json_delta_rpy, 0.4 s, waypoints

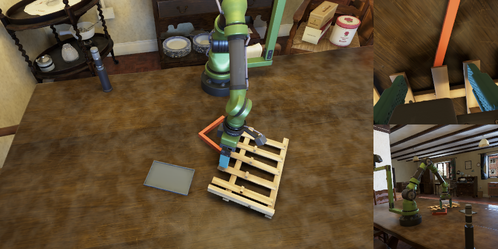R 397 -59 796, -2 -4 -100, -85 53 0, 94. Camera 884 -242 1508, -66 6 -74, 14 99 -4

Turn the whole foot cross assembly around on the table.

{"arm": {"position": {"x": 0.1, "y": 0.0, "z": -6.8}, "rotation": {"roll": 0.0, "pitch": 0.1, "yaw": 0.5}}}
